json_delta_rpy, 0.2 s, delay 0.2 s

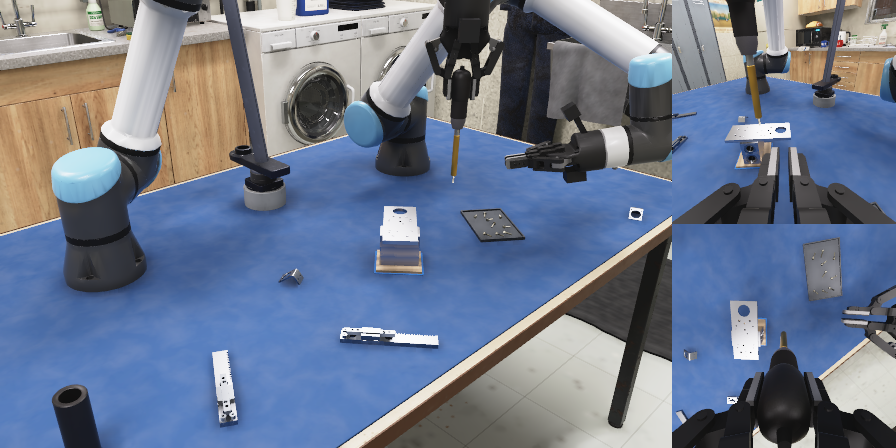R 464 116 341, 0 1 -100, 71 71 0, 35. L 527 232 188, -73 -66 -18, -67 74 -5, 8. Camera 1119 -760 592, -68 59 -44, 67 75 -1

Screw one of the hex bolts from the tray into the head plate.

{"right": {"position": {"x": -10.8, "y": -34.3, "z": -15.9}, "grip": 0.29}, "left": {"position": {"x": -5.2, "y": 2.5, "z": -7.6}, "rotation": {"roll": -1.0, "pitch": -5.4, "yaw": -5.6}, "grip": 0.11}}
